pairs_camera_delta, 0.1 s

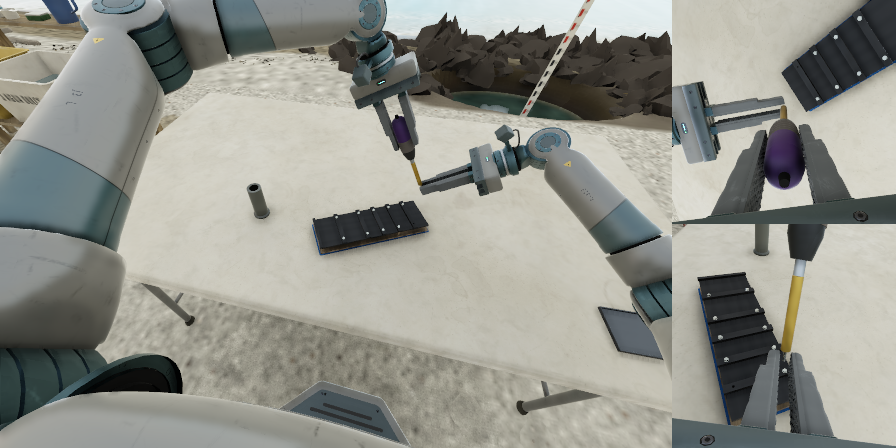R 238 -98 686, -80 23 56, 22 -75 63, 11. L 162 -193 600, 46 63 63, -86 14 49, 33. Base. Head 14 50. Camera 1339, 0 -64 -77

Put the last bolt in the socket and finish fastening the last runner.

R: position x=+6 y=-1 z=-3 rotation rx=+0.1 ry=+0.0 rz=+0.0 | L: position x=-6 y=-9 z=-15 rotation rx=+0.4 ry=-1.4 rz=+1.1 grip=-33 | base forward=+0 left=+0 turn_left=+0.0 | head pan=-0.2 tilt=+0.1
